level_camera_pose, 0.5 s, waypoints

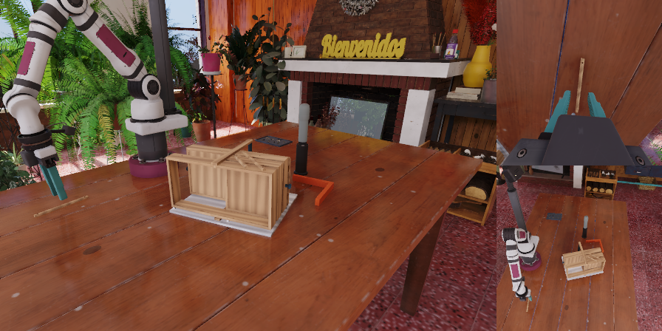R -515 352 719, 6 99 9, -80 0 60, 34. Camera 395, 0 36 93, 100 1 0
R371588430506599509420500560034

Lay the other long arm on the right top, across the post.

R371596430506599509421500561016
